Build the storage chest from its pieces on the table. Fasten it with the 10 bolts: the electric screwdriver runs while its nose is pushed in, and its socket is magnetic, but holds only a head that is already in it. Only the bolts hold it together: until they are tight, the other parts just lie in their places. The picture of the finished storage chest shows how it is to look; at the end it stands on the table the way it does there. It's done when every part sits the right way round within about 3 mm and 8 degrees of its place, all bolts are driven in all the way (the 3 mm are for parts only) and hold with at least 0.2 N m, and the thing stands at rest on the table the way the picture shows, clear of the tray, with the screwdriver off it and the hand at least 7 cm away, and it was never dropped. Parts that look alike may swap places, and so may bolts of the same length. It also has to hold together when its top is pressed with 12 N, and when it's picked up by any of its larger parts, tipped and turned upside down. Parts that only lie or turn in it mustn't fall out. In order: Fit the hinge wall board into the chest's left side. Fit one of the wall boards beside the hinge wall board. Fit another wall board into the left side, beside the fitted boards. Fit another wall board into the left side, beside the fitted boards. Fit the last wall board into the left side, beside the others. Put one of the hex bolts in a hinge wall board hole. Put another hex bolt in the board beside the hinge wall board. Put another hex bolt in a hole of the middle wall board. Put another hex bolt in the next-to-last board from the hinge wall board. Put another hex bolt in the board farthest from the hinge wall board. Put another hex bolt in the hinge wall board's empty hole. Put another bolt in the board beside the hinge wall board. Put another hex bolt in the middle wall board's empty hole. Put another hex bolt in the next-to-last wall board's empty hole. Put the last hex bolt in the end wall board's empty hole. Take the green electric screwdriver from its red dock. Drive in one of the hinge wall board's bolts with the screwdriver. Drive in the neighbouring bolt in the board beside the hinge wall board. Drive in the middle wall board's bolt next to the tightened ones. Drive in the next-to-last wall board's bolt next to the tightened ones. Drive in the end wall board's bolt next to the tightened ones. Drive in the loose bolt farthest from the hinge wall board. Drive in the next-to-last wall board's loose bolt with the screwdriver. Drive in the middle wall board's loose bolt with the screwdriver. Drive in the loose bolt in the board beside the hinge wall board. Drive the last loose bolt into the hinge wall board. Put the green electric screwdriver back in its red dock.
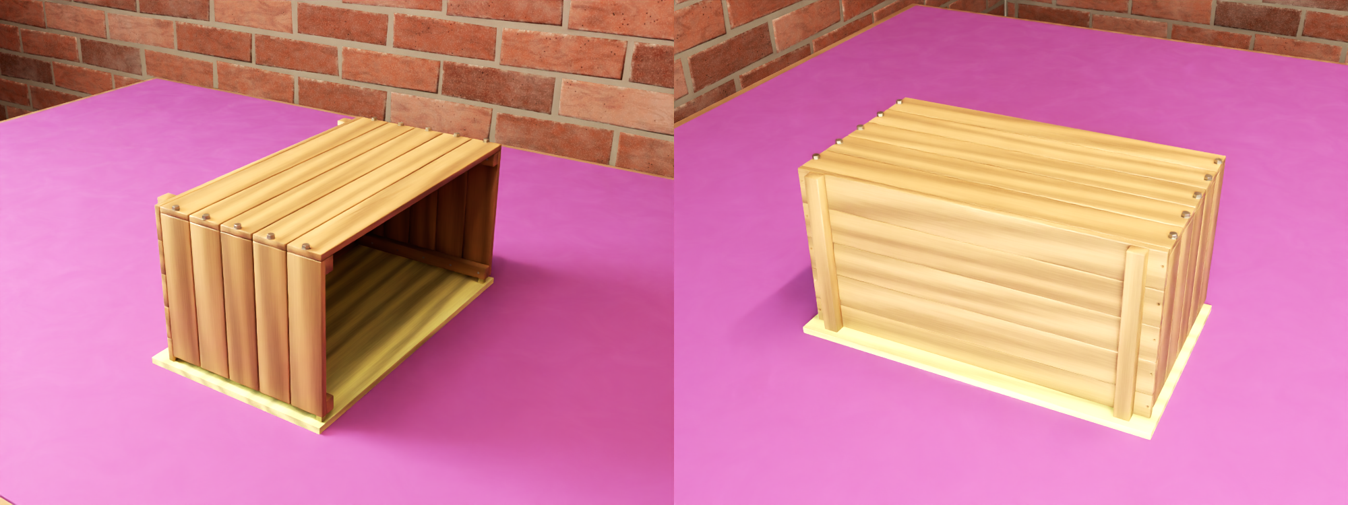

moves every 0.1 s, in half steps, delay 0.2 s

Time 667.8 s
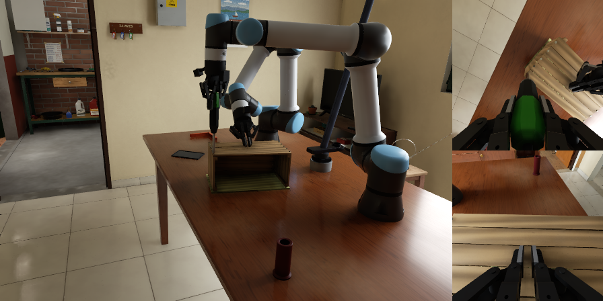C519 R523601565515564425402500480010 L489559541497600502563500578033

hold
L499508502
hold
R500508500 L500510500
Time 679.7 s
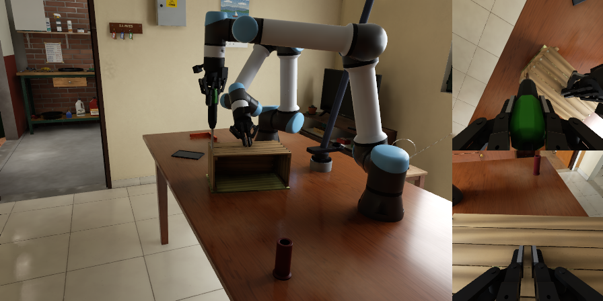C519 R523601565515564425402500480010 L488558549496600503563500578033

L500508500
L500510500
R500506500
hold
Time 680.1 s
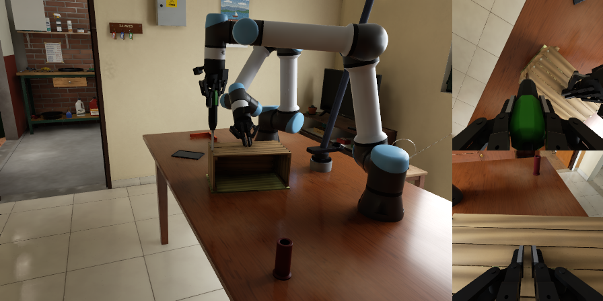C519 R523601565515564425402500480010 L488559549496600503563500578033

L500508500
hold
L500508500
hold
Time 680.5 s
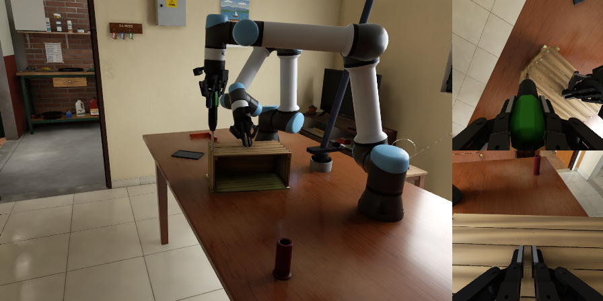C519 R523601565515564425402500480010 L488559549496600503563500578033

R500508500 L500508500
hold
L500508500
R500506500 L500508500
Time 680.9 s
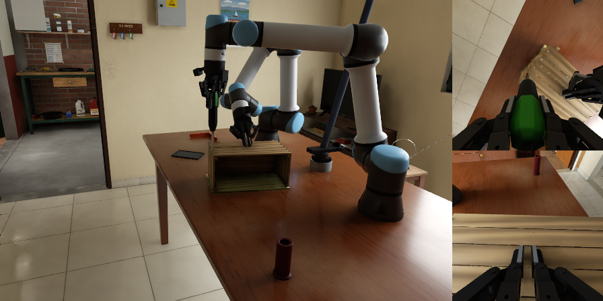C519 R523601565515564425402500480010 L488560549496600503563500578033

L500510500
hold
hold
hold
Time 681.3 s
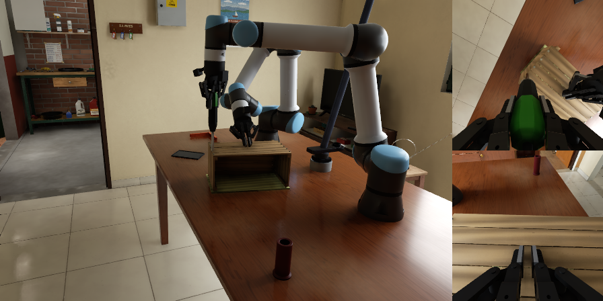C519 R523601565515564425402500480010 L488560549496600503563500578033

R500508500
L500510500
hold
R500506500
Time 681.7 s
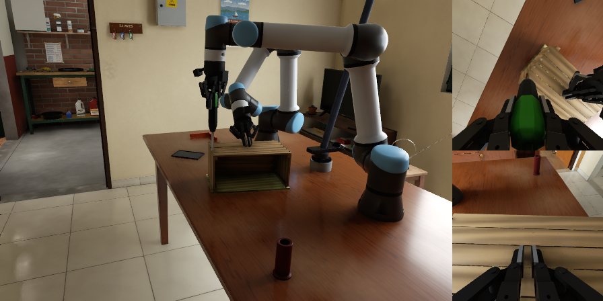C519 R523601565515564425402500480010 L488560549496600503563500578033

L500508500
hold
L500508500
hold
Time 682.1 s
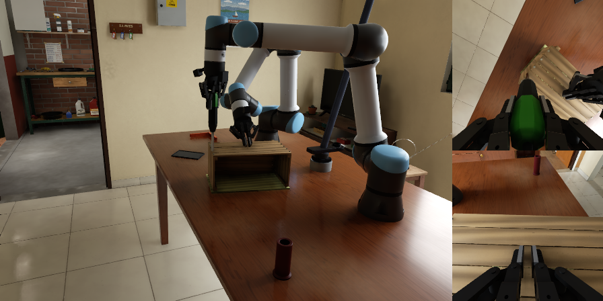C519 R523601565515564425402500480010 L488560549496600503563500578033

R500508500
L500510500
hold
L500508500
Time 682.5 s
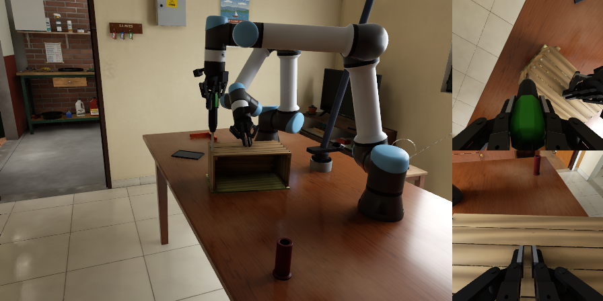C519 R523601565515564425402500480010 L488560549496600503563500578033

R500506500
hold
hold
L500508500
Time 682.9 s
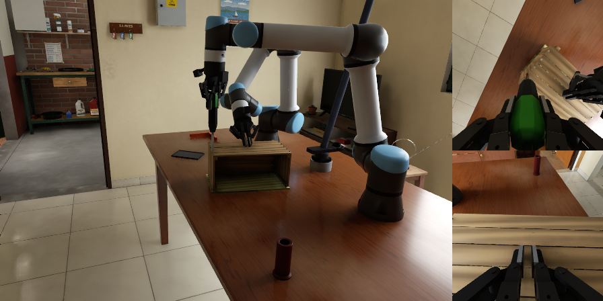C519 R523601565515564425402500480010 L488561549496600503563500578033

hold
R500508500 L500510500
hold
L500508500
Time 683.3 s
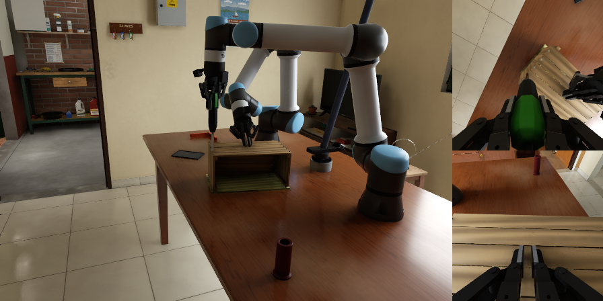C519 R523601565515564425402500480010 L488561549496600503563500578033

hold
R500506500
L500508500
hold
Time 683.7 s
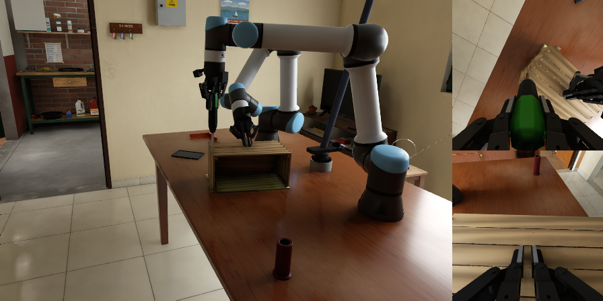C519 R523601565515564425402500480010 L488561549496600503563500578033

L500510500
hold
R500508500 L500508500
hold
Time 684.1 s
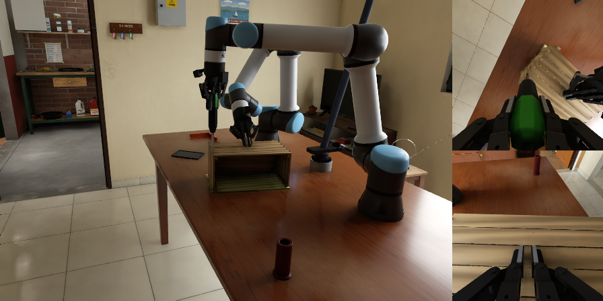C519 R523601565515564425402500480010 L488561549496600503563500578033

hold
R500506500
hold
hold
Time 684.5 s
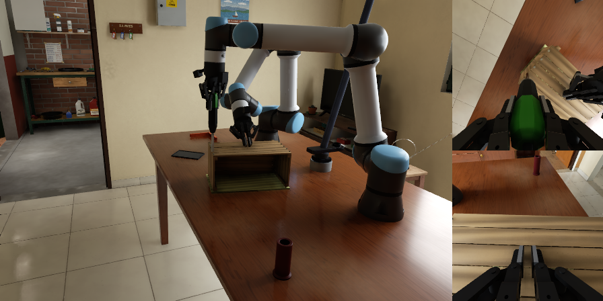C519 R523601565515564425402500480010 L488561549496600503563500578033

hold
R500508500
hold
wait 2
R500506500
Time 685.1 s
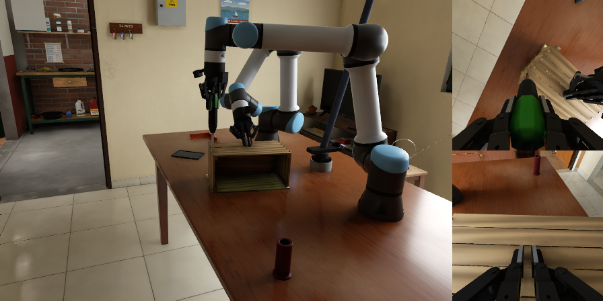C519 R523601565515564425402500480010 L488561549496600503563500578033

hold
hold
hold
hold
R500508500
hold
hold
R500506500
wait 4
R500508500
hold
hold
R500506500
hold
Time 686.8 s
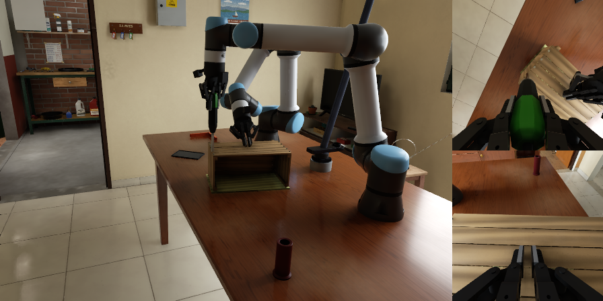C519 R523601565515564425402500480010 L488561549496600503563500578033

hold
hold
R500508500
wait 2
R500506500
L500506500
L500500500
L500492500
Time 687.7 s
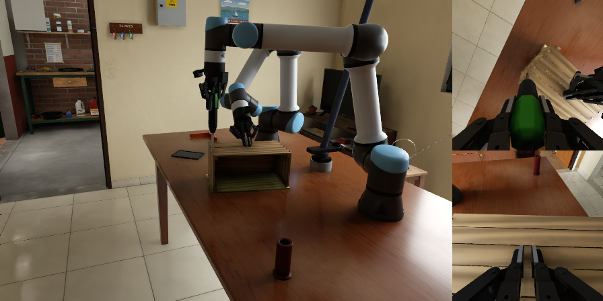C519 R523601565515564425402500480010 L488561549496600503563500578033

L502484501
R500508500 L499478507
L498474514
L496484523
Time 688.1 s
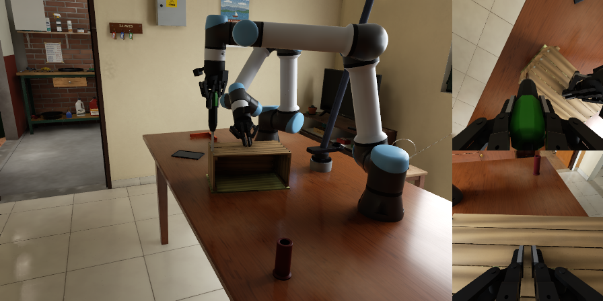C519 R523601565515564425402500480010 L488558550496600503563500578033

R500506500 L493492533498498499500
L494498532
L496500523
L497498513
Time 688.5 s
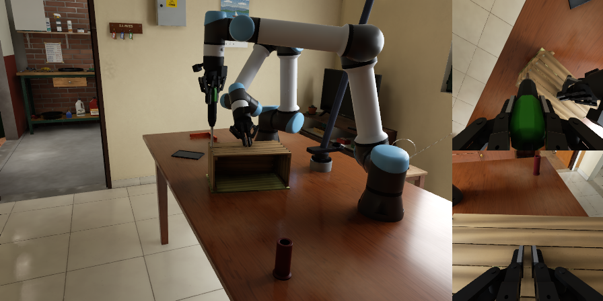C519 R523601565515564425402500480010 L487556556497600502562500578033

L499498504
hold
hold
L500498500
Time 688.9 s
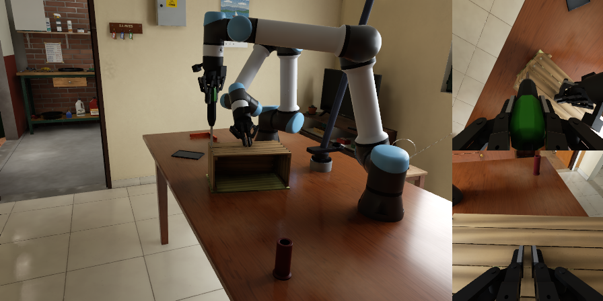C519 R523601565515564425402500480010 L487556557497600502562500578033

hold
hold
hold
hold
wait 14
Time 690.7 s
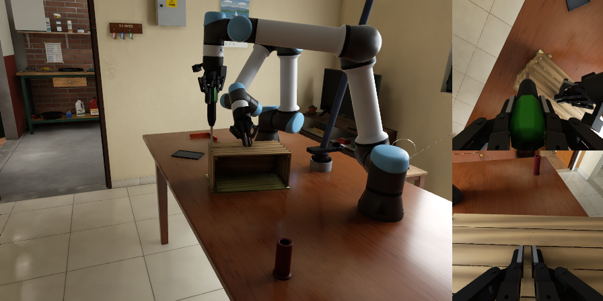C519 R523601565515564425402500480010 L487557557497600502562500578033

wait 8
L500500500
L499504502
L499508502
R500508500 L500508500
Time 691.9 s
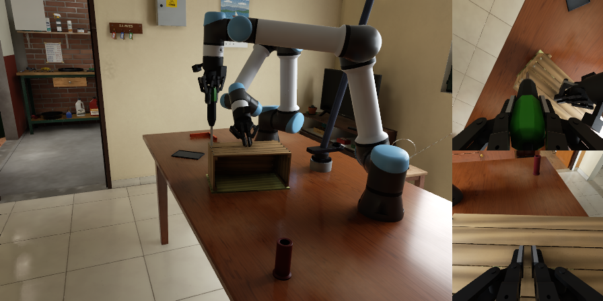C519 R523601565515564425402500480010 L486557557497600502562500578033

L500508500
R500506500 L500510500
hold
hold
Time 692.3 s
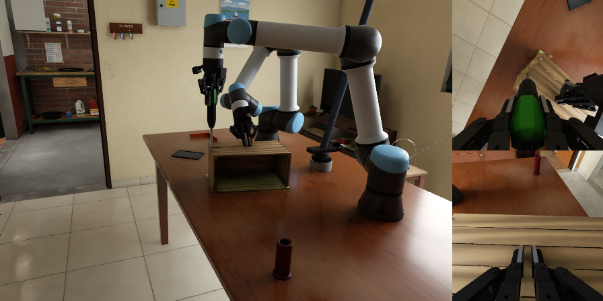C519 R523601565515564425402500480010 L486559558497600502562501578033

L500508500
L500508500
hold
R500508500 L500508500
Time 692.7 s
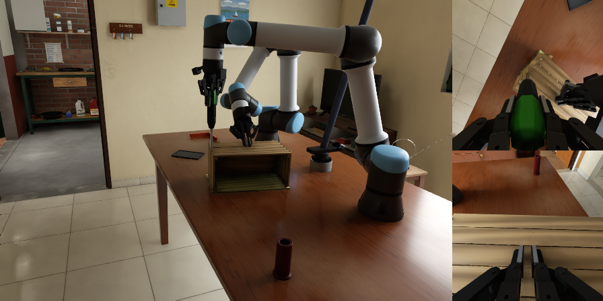C519 R523601565515564425402500480010 L486559558497600502562500578033

hold
L500508500
L500508500
R500506500
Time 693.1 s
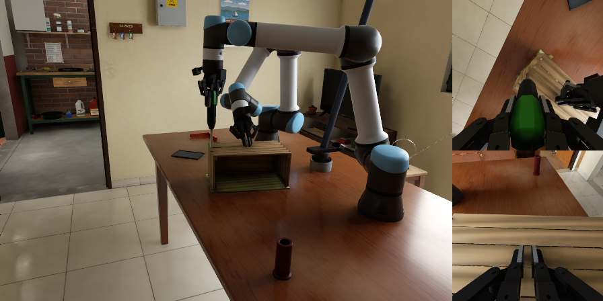C519 R523601565515564425402500480010 L486560558497600502562500578033

L500510500
hold
hold
hold
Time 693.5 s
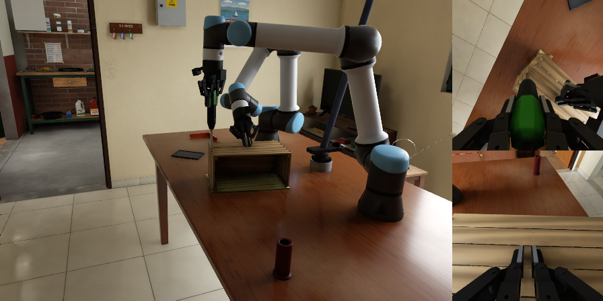C519 R523601565515564425402500480010 L486560558497600502562500578033

hold
R500508500 L500510500
hold
hold
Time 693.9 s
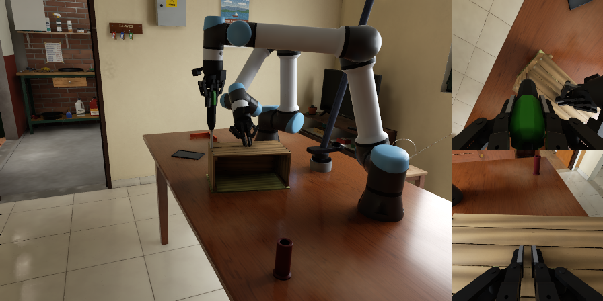C519 R523601565515564425402500480010 L486560558497600502562500578033

hold
R500506500
hold
hold
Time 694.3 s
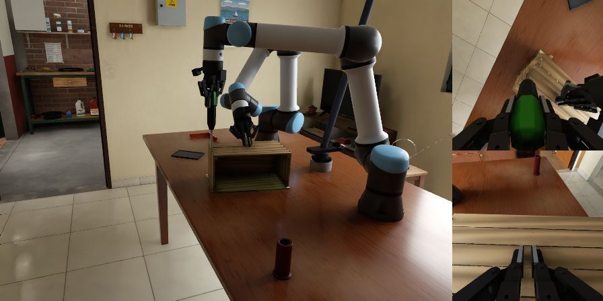C519 R523601565515564425402500480010 L486560558497600502562500578033

hold
L500510500
R500508500
hold
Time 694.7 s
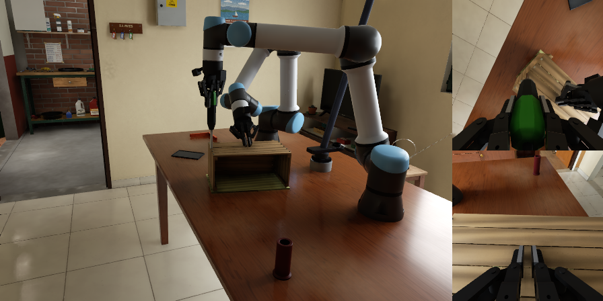C519 R523601565515564425402500480010 L486560558497600502562500578033

hold
hold
R500506500
L500508500
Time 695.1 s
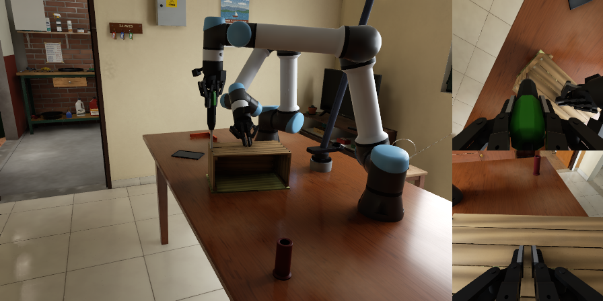C519 R523601565515564425402500480010 L486561558497600502562500578033

hold
L500510500
hold
R500508500
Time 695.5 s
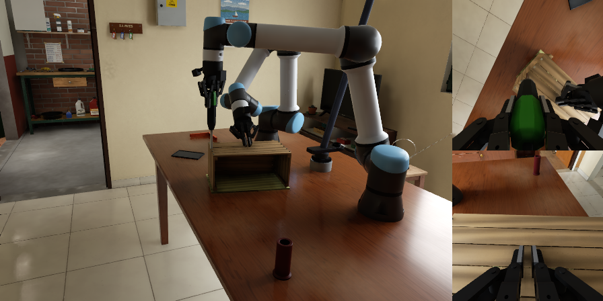C519 R523601565515564425402500480010 L486561558497600502562500578033

hold
hold
R500506500
hold
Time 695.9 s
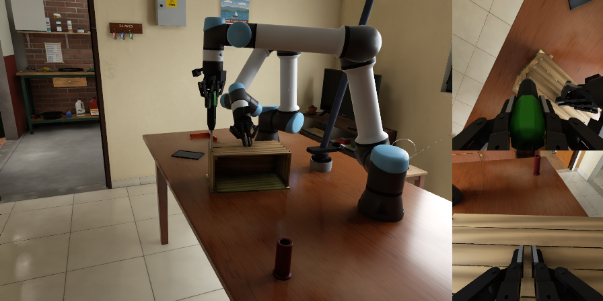C519 R523601565515564425402500480010 L486561558497600502562500578033

hold
L500508500
L500510500
R500508500
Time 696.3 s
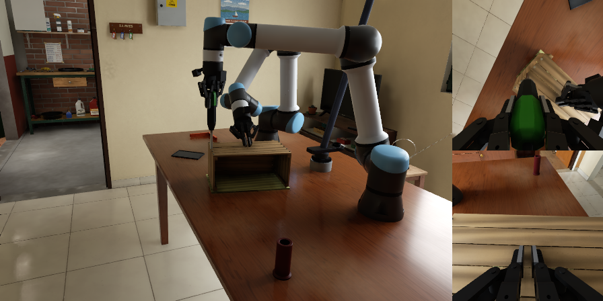C519 R523601565515564425402500480010 L486561557497600502562500578033

hold
hold
hold
R500506500
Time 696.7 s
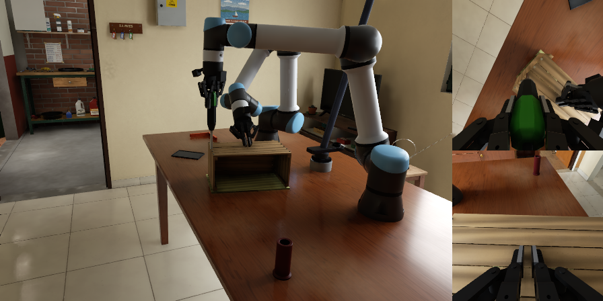C519 R523601565515564425402500480010 L486561558497600502562500578033

hold
hold
hold
hold
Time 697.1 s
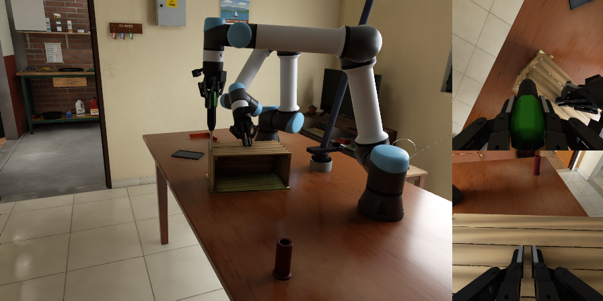C519 R523601565515564425402500480010 L486561557497600502562500579033

R500508500
hold
hold
R500506500
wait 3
R500508500
hold
hold
R500506500
hold
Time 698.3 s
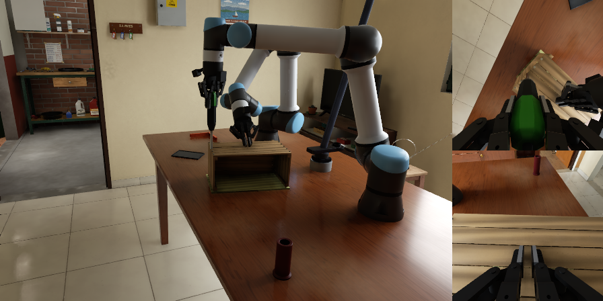C519 R523601565515564425402500480010 L486561557497600502562500578033

hold
hold
R500508500
hold
hold
R500506500
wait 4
R500508500
hold
hold
R500506500
hold
hold
hold
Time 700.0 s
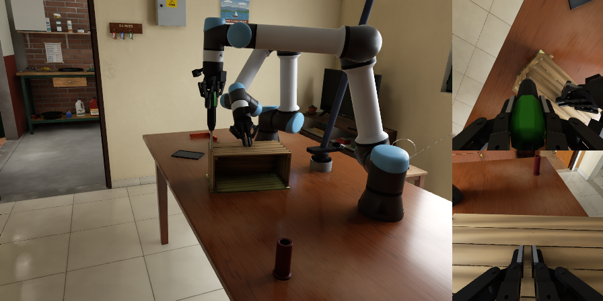C519 R523601565515564425402500480010 L486561557497600502562500578033

R500508500
hold
hold
R500506500
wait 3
R500508500
hold
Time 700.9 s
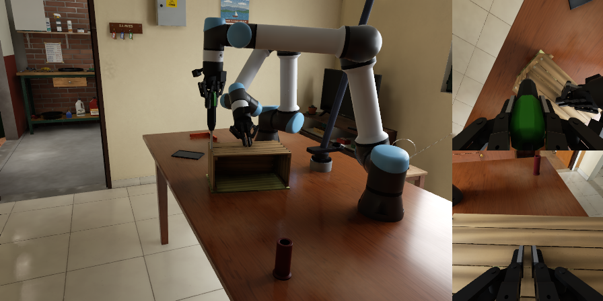C519 R523601565515564425402500480010 L486561557497600502562500578033

hold
R500506500
hold
hold
hold
R500508500
hold
hold
R500506500
hold
hold
hold
R500508500
hold
hold
R500506500
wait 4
R500508500
hold
hold
R500506500
hold
hold
hold
R500508500
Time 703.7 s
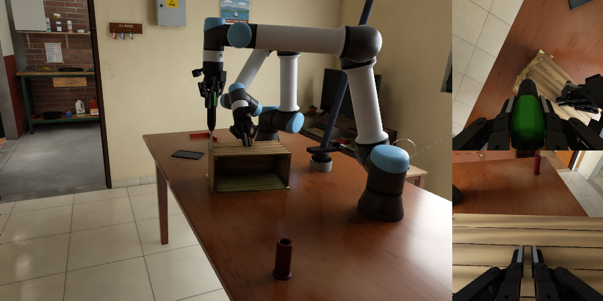C519 R523601565515564425402500480010 L486561557497600502562500578033

hold
hold
R500506500
hold
hold
hold
R500508500
hold
hold
R500506500
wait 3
R500508500
hold
L499506502
R500506500 L499502502
L500496500
L500486500
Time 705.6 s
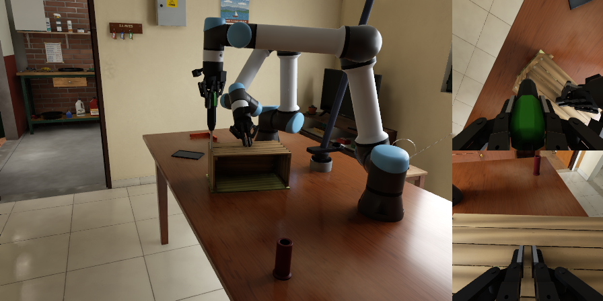C519 R523601565515564425402500480010 L486561558497600502562500578033

L500480503
L498476511
L496482520
R500508500 L494492529
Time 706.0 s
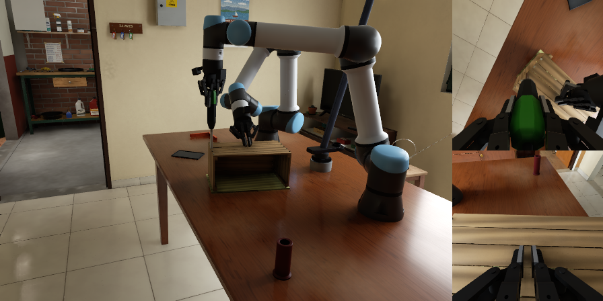C519 R523601565515564425402500480010 L486557559497600502562500578033

L494496532
R500506500 L496498526
L497498516
hold
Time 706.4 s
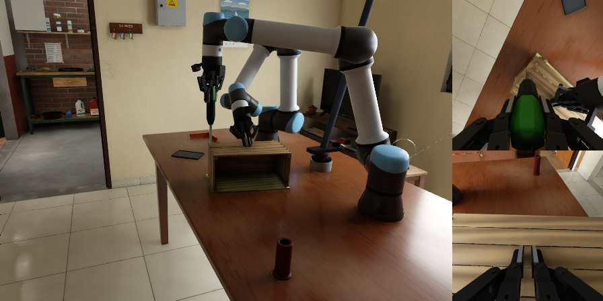C519 R523601565515564425402500480010 L485557564497600502562500578033

L500498503
hold
hold
hold
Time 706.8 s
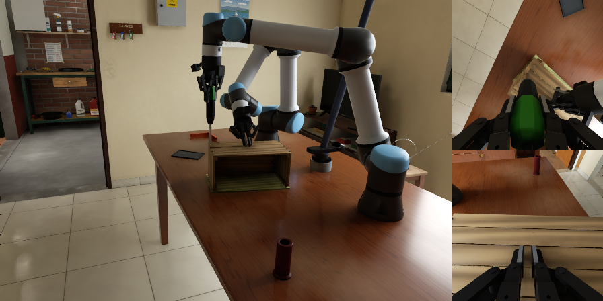C519 R523601565515564425402500480010 L485557566497600502562500578033

hold
hold
hold
hold
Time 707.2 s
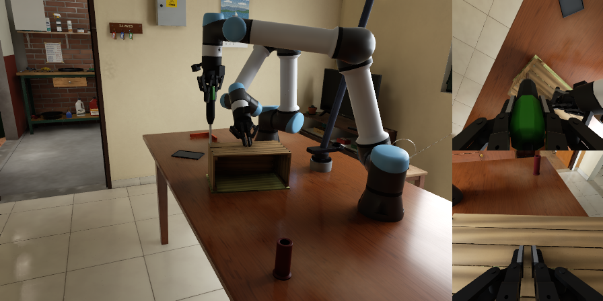C519 R523601565515564425402500480010 L485557566497600502562500578033

hold
hold
hold
hold
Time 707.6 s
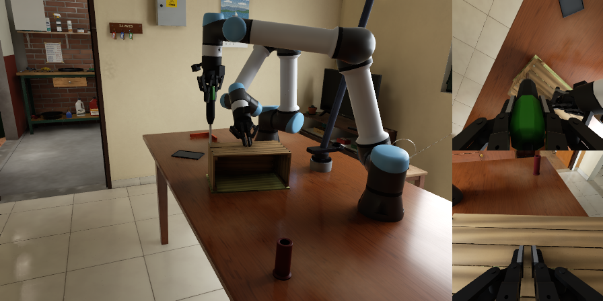C519 R523601565515564425402500480010 L485557566497600502562500578033

hold
hold
hold
hold
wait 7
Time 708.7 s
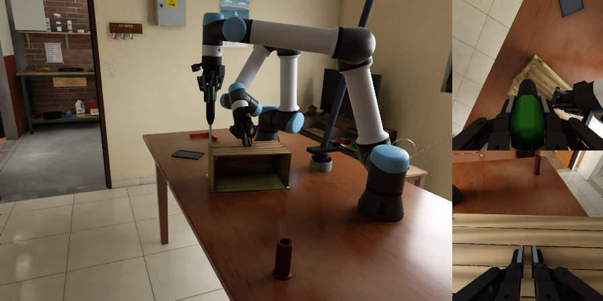C519 R523601565515564425402500480010 L485557566497600502562500578033

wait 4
L500500500
L500504500
L498506499
L498506499
L500506500
L500508500
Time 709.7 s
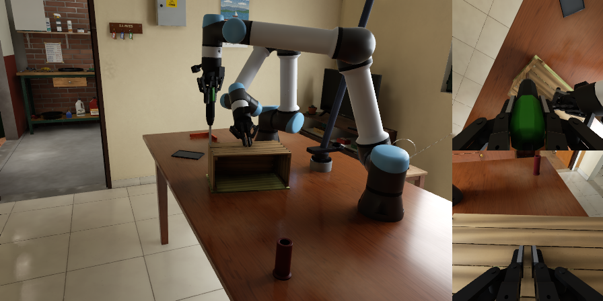C519 R523601565515564425402500480010 L485558566497600502562500578033

L500512500
R500508500
hold
L501508498
